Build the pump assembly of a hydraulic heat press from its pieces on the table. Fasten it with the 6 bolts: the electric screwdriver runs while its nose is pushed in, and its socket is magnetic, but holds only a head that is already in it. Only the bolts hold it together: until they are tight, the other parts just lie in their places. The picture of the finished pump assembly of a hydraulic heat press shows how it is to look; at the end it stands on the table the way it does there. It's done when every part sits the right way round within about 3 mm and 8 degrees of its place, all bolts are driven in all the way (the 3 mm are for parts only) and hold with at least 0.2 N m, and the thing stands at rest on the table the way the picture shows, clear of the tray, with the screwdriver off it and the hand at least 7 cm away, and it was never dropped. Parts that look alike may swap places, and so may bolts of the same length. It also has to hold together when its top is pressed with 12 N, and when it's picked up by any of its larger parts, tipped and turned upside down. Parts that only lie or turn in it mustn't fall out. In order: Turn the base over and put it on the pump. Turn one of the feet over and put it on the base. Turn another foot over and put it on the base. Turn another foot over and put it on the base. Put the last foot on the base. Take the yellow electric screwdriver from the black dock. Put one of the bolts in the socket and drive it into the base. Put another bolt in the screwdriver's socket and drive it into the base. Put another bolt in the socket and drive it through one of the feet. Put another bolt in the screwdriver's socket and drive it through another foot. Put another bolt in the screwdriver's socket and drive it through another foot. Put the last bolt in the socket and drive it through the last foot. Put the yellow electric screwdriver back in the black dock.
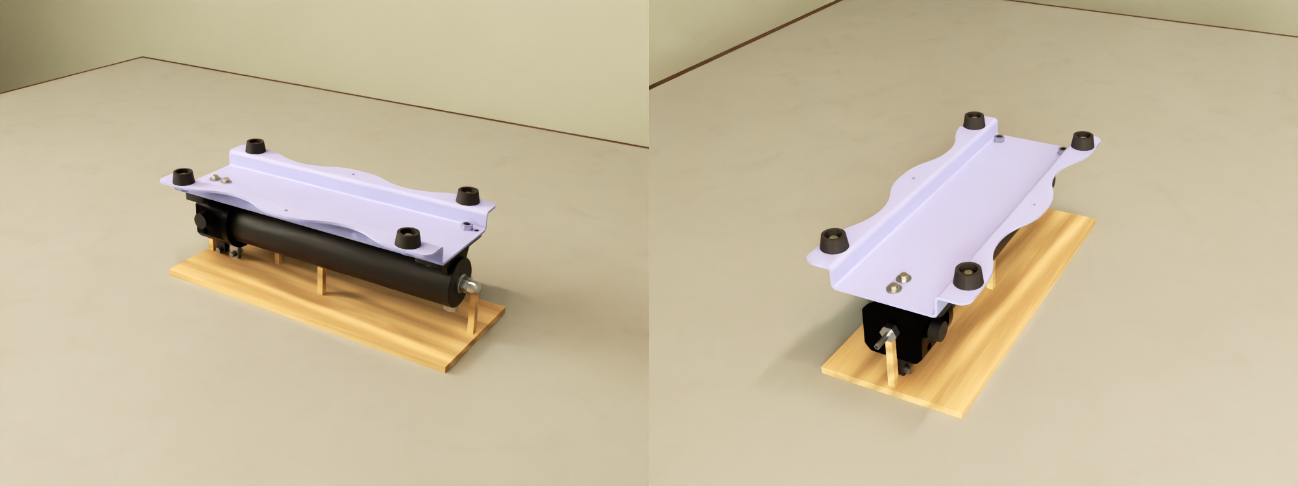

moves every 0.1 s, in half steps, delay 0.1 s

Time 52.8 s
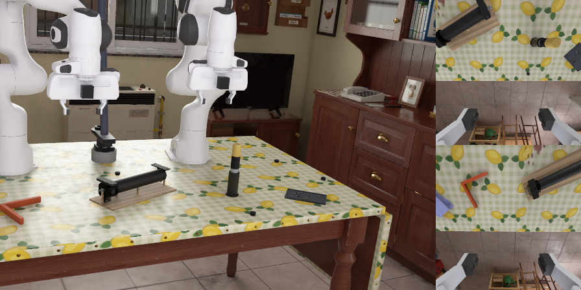C515 R412593639499600500589501545080e332508723 L507584680500600501589500545080e488509796

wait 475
R492508494501504503500
R478520482504510506500
R458536468505516512500
R444548456506522514500
R436556450507526517500
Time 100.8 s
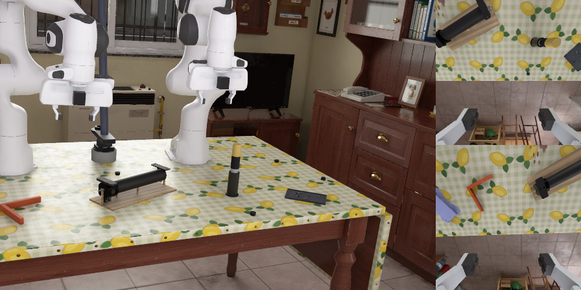C515 R406598634493600503593505537080e334508720 L507584680500600501589500545080e488509796

R433558446508528520500
R434556445507526521500
R431554441505526521500
R429552440503526521500
R430554438503526521500
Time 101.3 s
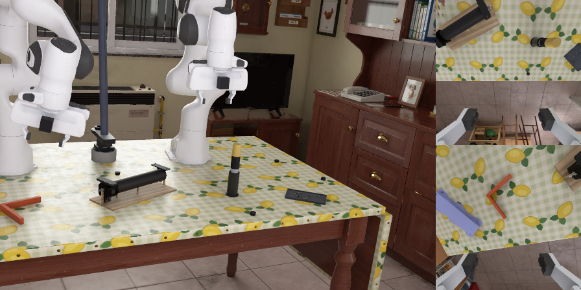C515 R387613619478597512597521514080e339512706 L506584680500600501589500545080e488509796

R430554438502526523500
R428556439502526523500
R430558443499526524500
R428558446499524524500
R431556450499524524500
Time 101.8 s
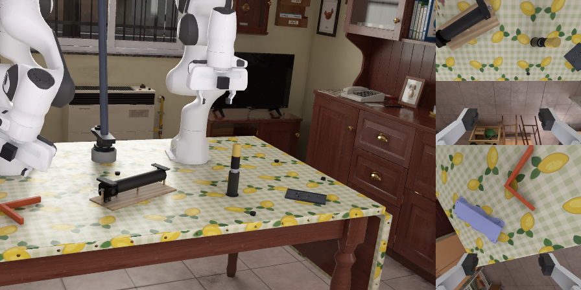C515 R368628603462590521591541491080e345520689 L507584680500600500589500545080e488509796

R431558450498524526500
R432562453496522525500
R430564456496522527500
R431564463494520526500
R435566474495518524500
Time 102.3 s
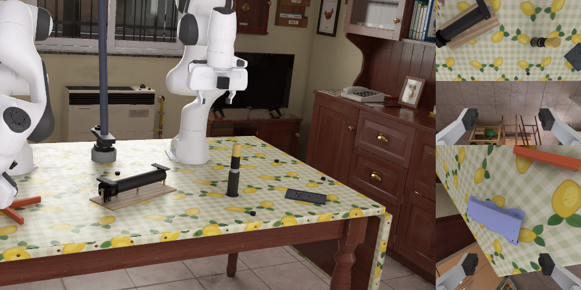C515 R347646590446578530572562469080e351536670 L507584680500600501589500545080e488509796

R447554489496512518500
R464540504497506510500
R485522508
hold
hold
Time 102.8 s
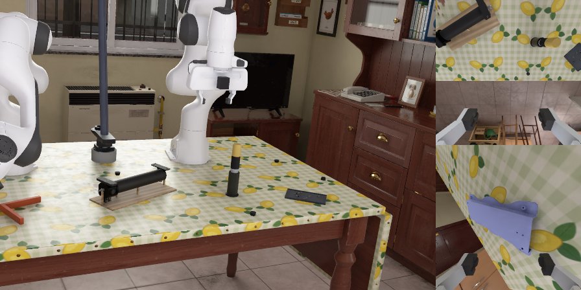C515 R339655589441574533565567464080e351542666 L507584680500600501589500545080e488509796

R500498500
hold
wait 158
R497504501
R489518504
R481530506500498500500
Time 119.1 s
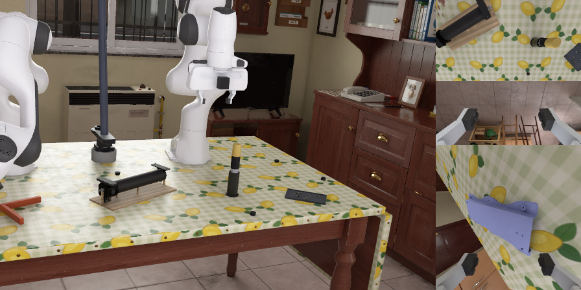C515 R338656590442574532565567464080e351542666 L507584680500600501589500545080e488509796

R478532509
R479528510
R481522506
R486518506
R491512504
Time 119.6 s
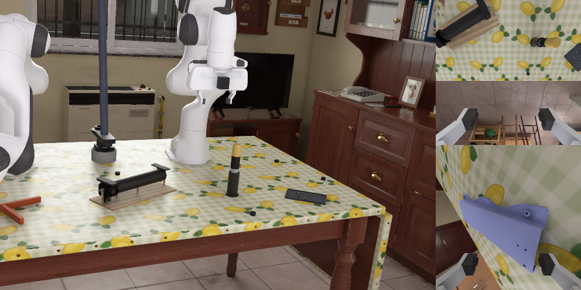C515 R333663591441574532565567464080e351544664 L507584680500600501589500545080e488509796

R494508504
R492504503
R492502503
R494498504502500501500
R496494503503500504500
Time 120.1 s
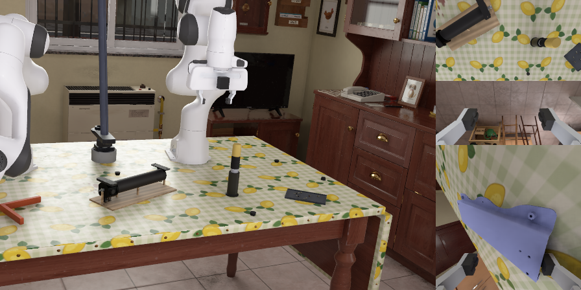C515 R331665592441574532565567464080e350544664 L507584680500600501589500545080e488509796

R497488501506500510500
R498480499510500516500
R501472498513500524500
R504464497516500530500
R504462497517500533500
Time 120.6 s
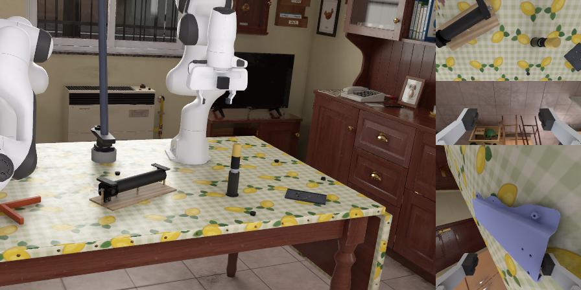C515 R331660592431562537555578470080e353547663 L507584680500600501589500545080e488509796

R503462499516500530500
R499456502513500524500
R493448505510500516500
R487436507
R481430511
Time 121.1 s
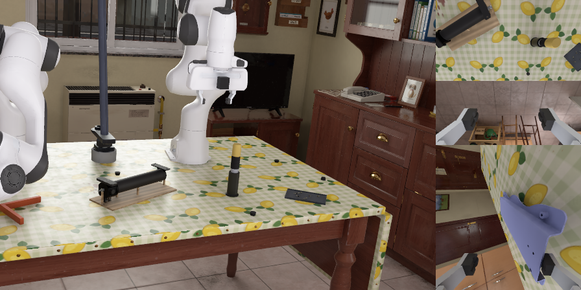C515 R330648593420542543537591480080e359552663 L507584680500600501589500545080e488509796

R475426510
R473428513499500497493
R467434517493500487500
R462440521487500478476
R456446525485502472500
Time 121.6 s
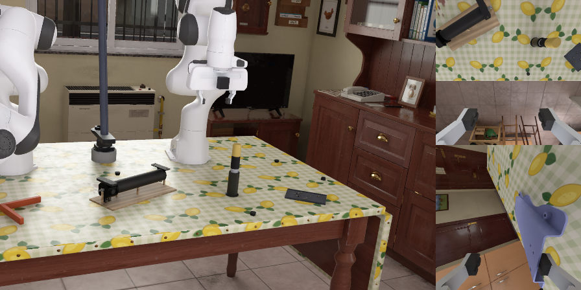C515 R323630597423548542542588477066e354538671 L506584680500600501590500545080e488509796

R455452527482500469478
R454456526481500466500
R453458528481500466477
R451462527483502467500
R451462527483502467485
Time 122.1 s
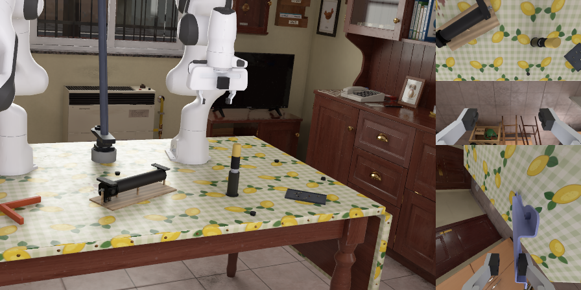C515 R311618604440574532565568465019e338519689 L507584680500600501589500545080e488509796

R450464529483500467500
R445466529480500468500
R439470532482500469500
R438474534485502472500
R445480530487502476500
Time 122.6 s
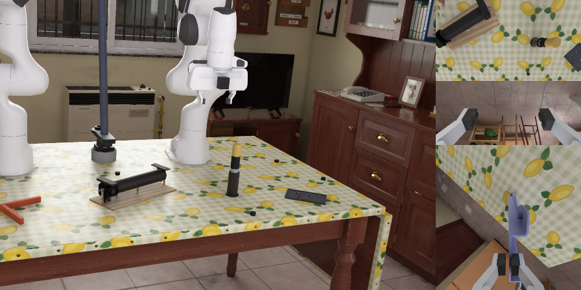C515 R297609612465592519581540457007e323510709 L507584680500600501589500545080e488509796

R454486524489500481500
R462490519490500484500
R467494517492500485500
R470496516493500487500
R473496513496500491500
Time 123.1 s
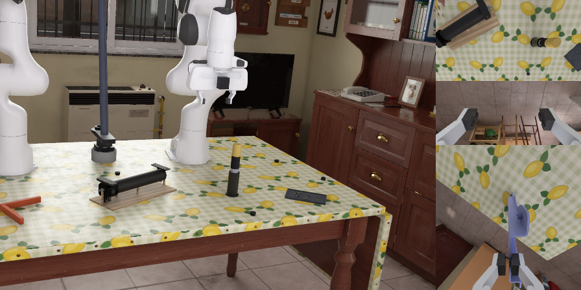C515 R285606618482598509586520454006e316509722 L506584680500600501590500545080e488509796

hold
hold
hold
R500500500500502500494
hold
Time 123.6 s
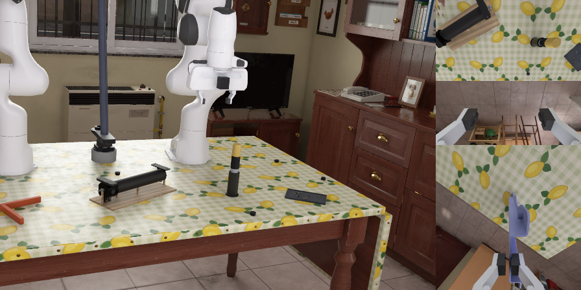C515 R283606619484598509586518453006e315509723 L507584680500600501589500545080e488509796

hold
hold
hold
hold
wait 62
R497498501498498499500
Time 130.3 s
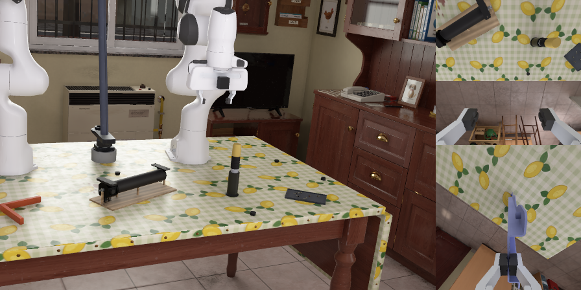C515 R283606619484598509586518453002e315509723 L507584680500600501589500545080e488509796

R491498504496498496500
R487496509495500493500
R483496512494500490500
R480494513494502490500
R480492513494502490500
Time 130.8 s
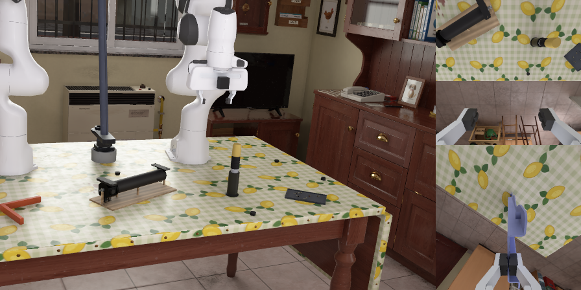C515 R280605621490599506588512453002e314509725 L507584680500600501589500545080e488509796

R482490509496500491500
R483486507496500494500
R488480505497500496500
R494466504
R505460503
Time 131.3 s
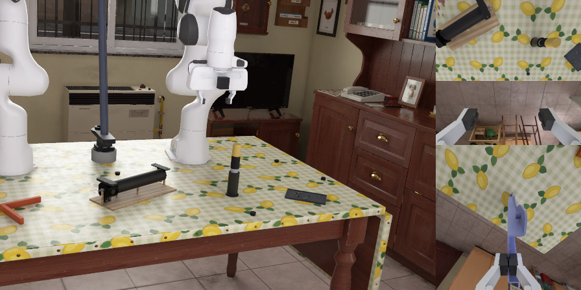C515 R276603623496600502588504453002e312509729 L507584680500600501589500545080e488509796

R521460506500496500500
R543464512498490499500
R560464519498488499500
R572466522500486500500
R579470526501486498500
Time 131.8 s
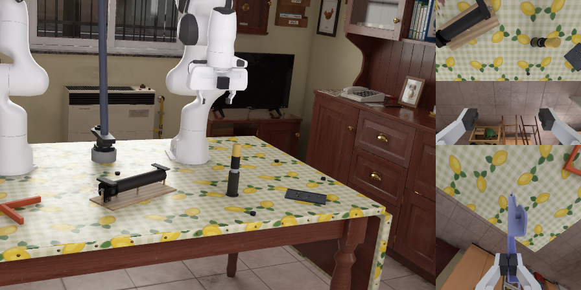C515 R286593626496600502591504458002e311510738 L507584680500600501589500545080e488509796

R582474528501486498500
R582476528501486498500
R583478526501484498500
R584482524499484497500
R586484525498484499500
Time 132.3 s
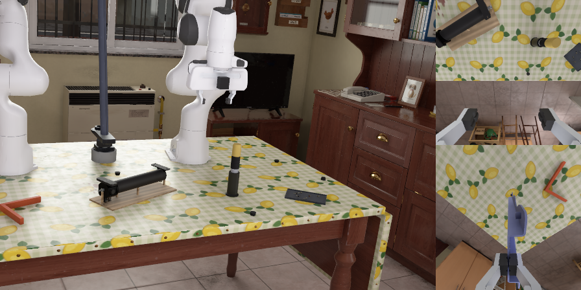C515 R308588633496600502596504471002e310513750 L507584680500600501589500545080e488509796

R585486527500486500500
R584484529501486498500 L496502500499502502500
R584484529501484498500 L487506503496510509500
R587484528501484498500e483510512 L476510504489520517493
R587486528501486498500 L466514505484528523500
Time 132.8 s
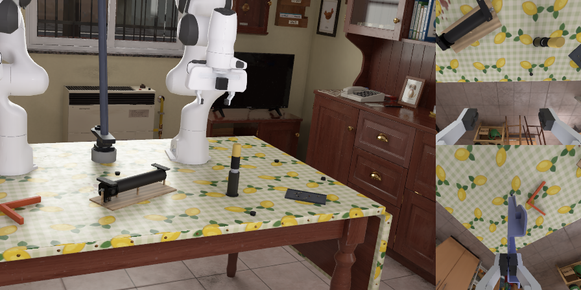C515 R330585641496600501599504485002e308516757 L505585680496600499592504540080e488508797

R584486529501486498500 L457520505479532528489
R582486528500484500500 L455522509476534530500
R584488529498484499500 L453522508474536530495
R584488529499486497500 L453522508471536528500
R583488526501486498500 L453522508469534527496
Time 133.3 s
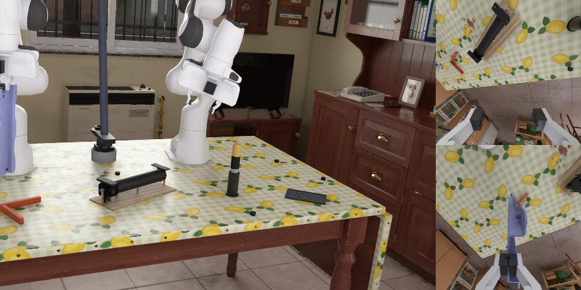C515 R353582648497600500600503498002e305517758 L493590682468593484594533506063e488508802

R586488525501484498500 L455522509466532528500
R586490525501484498500 L456524507464532527495
R586490525501486498500 L458522508463530524500
R586488525500486500500 L455520509462528523495
R586488525498484499500 L455520509460526522500
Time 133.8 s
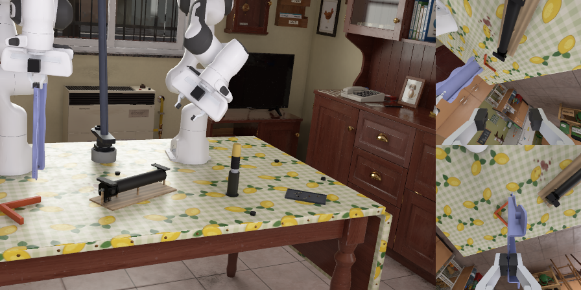C515 R375580655498600501599502511002e306515753 L481596684441575471580549465049e489508804

R585488527499484497500 L454520506458524521495
R582488528501486498500 L454520506456522521500
R584486529501486498500 L454520506455520522500
R583488530500486500500 L455520504454518521500
R583486530498486499500 L455518505453516519500
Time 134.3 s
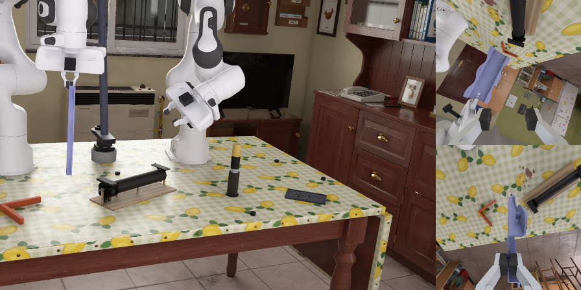C515 R398578663498600500597502525002e311511746 L469602686421547460559541431044e490508801

R584486529499484497500 L455516505453514519500
R584484529501484498500 L455514500452512521503
R582488528501486498500 L455512496450510520500
R579488526499486497500 L456510494453506519500
R572486522499488497500 L459506493461502516495
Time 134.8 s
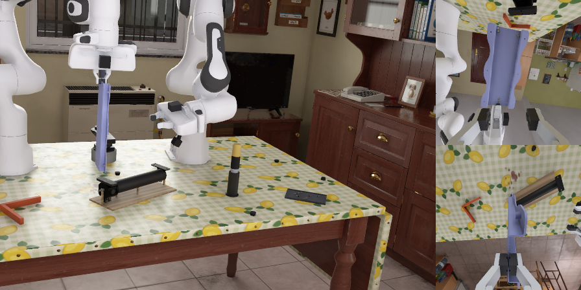C515 R422575671499600499592501539002e322508737 L456606685411511456545510411047e490511787

R560486519500490500500 L461504489471502513500
R545490513500492500500 L462500486486502506500
R529494505 L469500487
R513494502501498498500
L496502500
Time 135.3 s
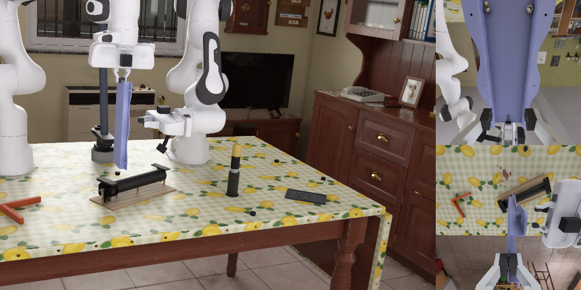C515 R432574674499600499590501545002e327508733 L448606682410500456544500410042e488512780

hold
R500496500 L500500500
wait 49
L495500497
L482500491
L470500485497500501500
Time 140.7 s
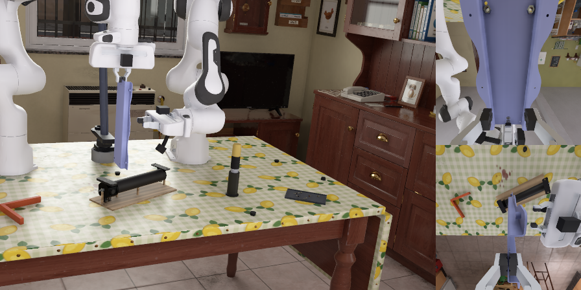C515 R432573674499600500589501545002e328508733 L447606682410500456544501410042e488513780

L461498480
L457498479
L456500480500498500500
L463502484
L472502488
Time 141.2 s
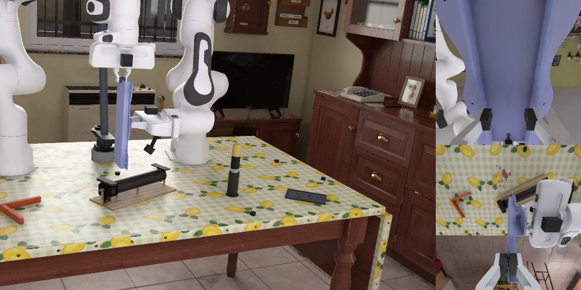C515 R433573674499600500589501545002e328508733 L437606677410499455545500410042e485514776

L483500489
L489500495
L493500496500500500538
hold
hold
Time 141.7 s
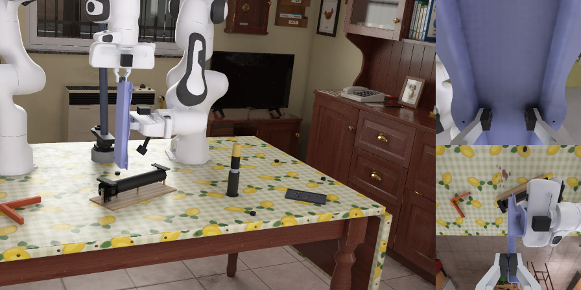C515 R432573674499600500589501545002e328508733 L433606675411499455545500411042e483515775

hold
hold
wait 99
L500498500
R500500500498500499516 L500496500
hold
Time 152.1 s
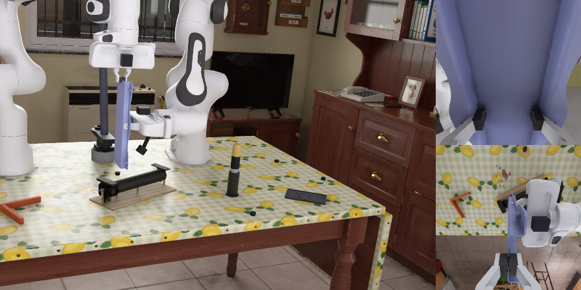C515 R432573674499600500589501545002e328508733 L433606675411499455545500411058e483515775

R500500500500500500500 L500494500
hold
R500500500
R500484500
R501466498500498500504
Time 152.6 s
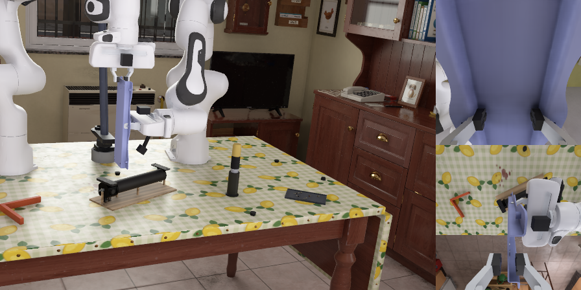C515 R433572674499600500589501545018e327508733 L433606675411499455545500411058e483515775

R504448496502488501500
R510442494504474502510 L500496500500500500500
R516434490506460501500 L503490504505500494500
R520428487509448500506 L504484509512500486500
R526422484509444500500 L510480516520500479500
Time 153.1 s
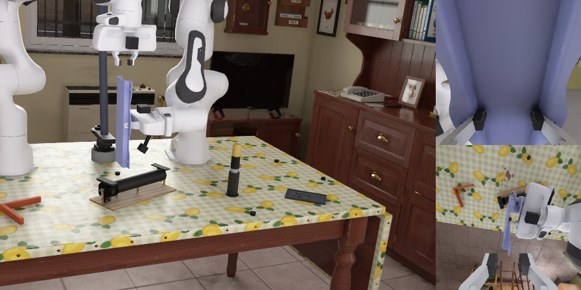C515 R435558673499600502577499564034e329508730 L433605676411503455545501411058e484514776

R530422481509444500506 L516486526526498470500
R533426479509444500500 L521500529528498467500
R536428473510444498507 L521520526529498465500
R544440466510444498500 L521536521529496465500
R549456455511444496506 L515542519527494464500
